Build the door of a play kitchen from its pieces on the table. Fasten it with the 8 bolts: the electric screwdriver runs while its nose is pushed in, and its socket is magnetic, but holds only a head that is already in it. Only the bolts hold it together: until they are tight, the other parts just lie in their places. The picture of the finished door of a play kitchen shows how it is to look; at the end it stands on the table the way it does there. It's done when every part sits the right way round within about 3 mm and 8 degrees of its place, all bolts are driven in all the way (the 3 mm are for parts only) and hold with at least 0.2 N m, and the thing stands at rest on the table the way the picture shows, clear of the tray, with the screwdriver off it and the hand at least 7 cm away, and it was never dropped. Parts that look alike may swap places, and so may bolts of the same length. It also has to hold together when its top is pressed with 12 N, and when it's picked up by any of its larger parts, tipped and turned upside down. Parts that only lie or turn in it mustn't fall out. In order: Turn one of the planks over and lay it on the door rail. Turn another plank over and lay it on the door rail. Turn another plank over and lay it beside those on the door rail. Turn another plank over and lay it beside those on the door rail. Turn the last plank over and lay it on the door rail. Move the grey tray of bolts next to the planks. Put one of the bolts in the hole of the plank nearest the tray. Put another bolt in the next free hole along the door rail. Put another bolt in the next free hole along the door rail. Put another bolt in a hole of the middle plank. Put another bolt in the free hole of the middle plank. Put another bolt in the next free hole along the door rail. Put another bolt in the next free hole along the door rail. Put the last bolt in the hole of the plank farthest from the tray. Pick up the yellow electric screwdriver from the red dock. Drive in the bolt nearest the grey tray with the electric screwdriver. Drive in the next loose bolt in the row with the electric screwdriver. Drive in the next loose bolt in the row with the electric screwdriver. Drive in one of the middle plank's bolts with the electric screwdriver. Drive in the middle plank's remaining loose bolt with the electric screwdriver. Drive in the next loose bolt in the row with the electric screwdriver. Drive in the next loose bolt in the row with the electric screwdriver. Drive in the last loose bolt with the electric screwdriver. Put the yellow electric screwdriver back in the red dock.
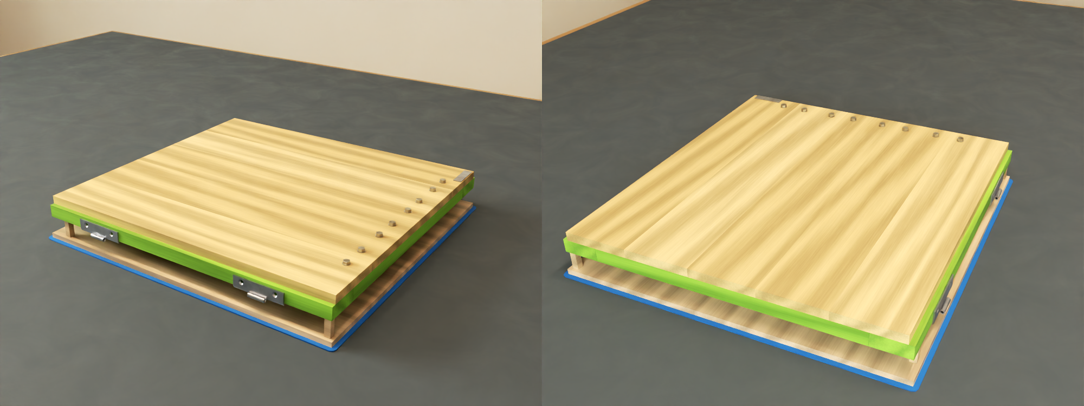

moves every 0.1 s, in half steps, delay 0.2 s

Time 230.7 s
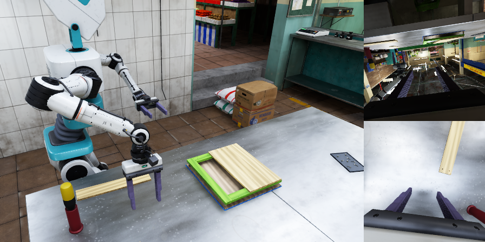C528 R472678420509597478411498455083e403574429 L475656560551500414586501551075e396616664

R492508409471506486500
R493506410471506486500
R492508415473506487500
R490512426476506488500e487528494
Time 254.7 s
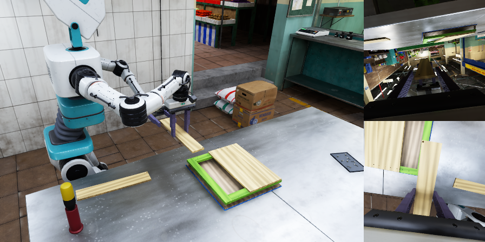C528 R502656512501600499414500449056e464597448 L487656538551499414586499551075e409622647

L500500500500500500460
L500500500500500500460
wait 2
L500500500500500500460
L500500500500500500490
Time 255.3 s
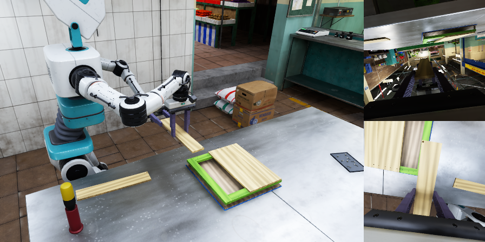C528 R501656512501600499414500449056e464597448 L487656538551499414586499551056e409622647

L500500500500500500490
L500500500500500500490
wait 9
R500500500500500500523
hold
hold
hold
hold
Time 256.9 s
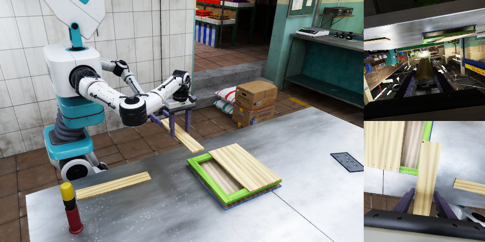C528 R502656512501600499414500449079e464597448 L487656538551500414586499551056e409622647

hold
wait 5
R500490500
R499474498
R500458500
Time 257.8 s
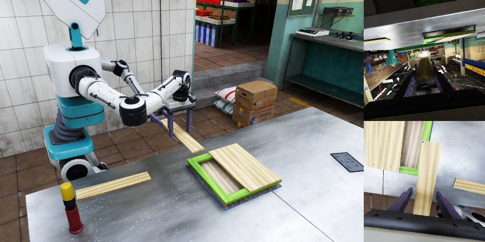C528 R502656512501600499414500449079e464597448 L487656538551500414586499551056e409622647

R501444502
R501452502 L500500500504500494500
R501474502498498501500 L500500500509500484500
R503492501 L498498501519500467500
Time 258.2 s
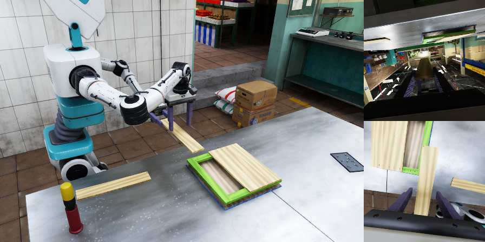C528 R502646512501600499414501449079e464596449 L487656538551500414586499551056e409622647

R503498501 L498498501531500447500
L500500500538500433500
L501500502542500427500
L501500502543500425500
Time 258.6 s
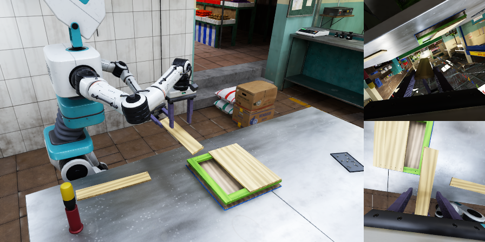C528 R502644513501600498414500448079e466595450 L487656538551500414577456546056e406625647

L500498500543500425500e487522501
L500500500542498426500
L500498500542500426500
L500500500544500427500
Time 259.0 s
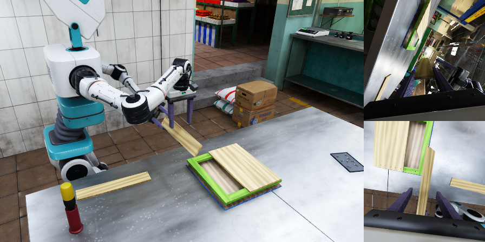C528 R502644513501600498414500448079e466595450 L487656538551500414538410522056e403630647

L500500500542500427500
L499498498542500427500e488520496
L500498500542498426500
L500498500542500426500
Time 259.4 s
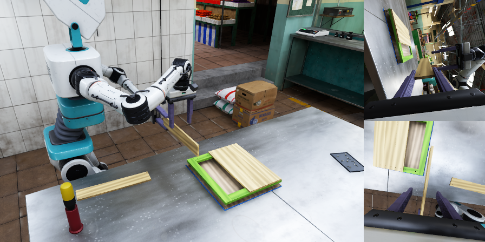C528 R502644513501600498414500448079e466595450 L487656538551501414483402489056e401635647

L500500500544500427500
L500498500543500425500e491514495
L500500500543500425500
L500500500542500427500
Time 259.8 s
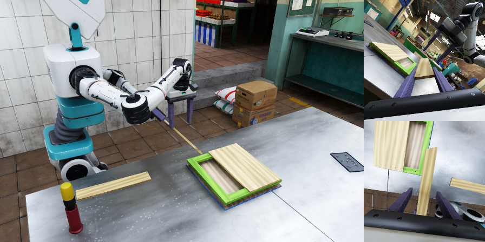C528 R502644513501600498414500448079e466595450 L486655538551501414435435461056e398639646

L499500498541500430500
L500498500533500442500
L500500500522500459500
L500498500512500476500
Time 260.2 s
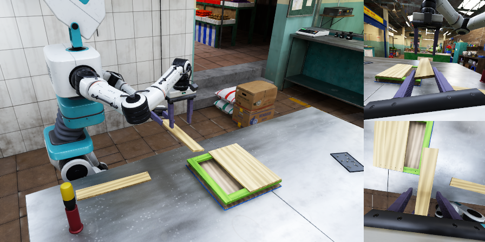C528 R502644513501600498414500448079e466595450 L486656538551501414415489449056e396642644

hold
hold
L500500500500500500500
hold
hold
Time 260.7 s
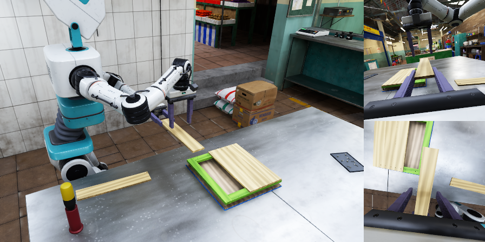C528 R502644513501600498414500448079e466595450 L486656538551500414414501449056e395643644

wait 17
R500504500499500498488
R500510500
R497522499
R497536499
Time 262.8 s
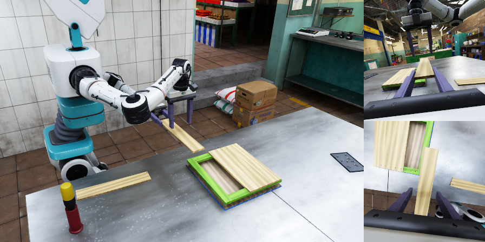C528 R502645513502600498415500448079e465595450 L486656538551500414414501449056e396643644

R497542499
R500536500
R500528500
R500516500
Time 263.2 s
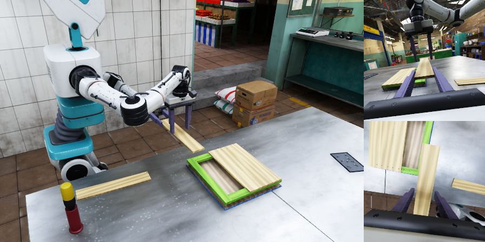C528 R502653512502600497414500448067e464596449 L486656538551500414414501449056e396643644

R499508498
hold
R500500500
hold
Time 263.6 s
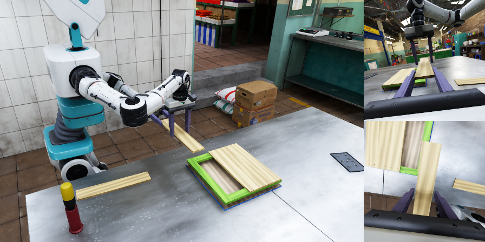C528 R501656512502600498415500448067e464597448 L486656538551500414414501449056e396643644

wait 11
R500498500
hold
R500498500
hold
hold
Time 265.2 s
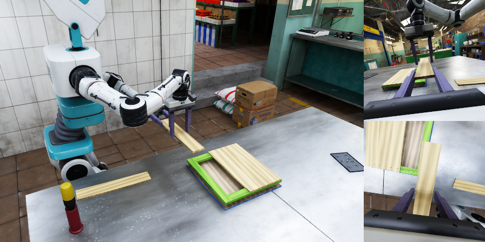C528 R502655512502600498414500448067e464597448 L486656538551500414414501449056e396643644

hold
R500500500499500498460
R500500500499500498460
R500500500500500500460
hold
R500500500500500500460
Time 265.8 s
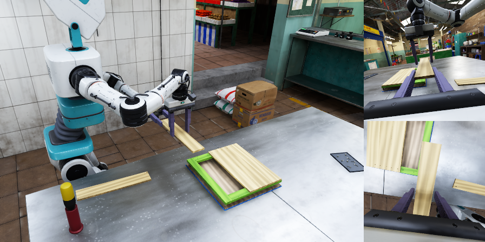C528 R502655512502600497415501448056e464597448 L486656538551500414414501449056e396643644

R499500498500500500490
R499500498500500500490
R500500500500500500490
R500500500
hold
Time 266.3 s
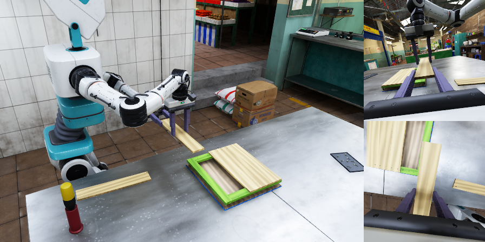C528 R502655512503600498414501448056e464597448 L486656538551500414414501449056e396643644

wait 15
L500498500498500501519
hold
hold
hold
hold
L498502501
